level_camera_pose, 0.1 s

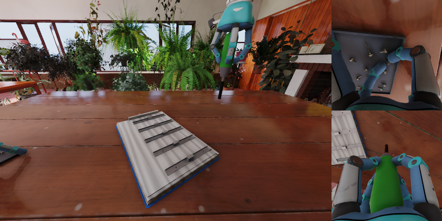R 188 2 371, 0 100 0, 93 0 -36, 27, tips 0 -21 122, 20 0 122, 0 20 123, -21 0 122. L -477 245 177, 0 100 0, 52 0 -86, 10, tips 0 12 111, 96 0 108, 0 -11 111, -93 0 111. Base. Head -24 25. Camera 247, 0 42 91, 100 0 0
R547501343500600500593500464027t500500500i500500500m500500500r500500500 L381561294500600500552500414010t500500500i500500500m500500500r500500500 B500500500 E500500

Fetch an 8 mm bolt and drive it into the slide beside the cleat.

R547500343500600500593500464013t500531479i461504469m501457460r538504471 L381562294500600500552500414010r497500497 E499500
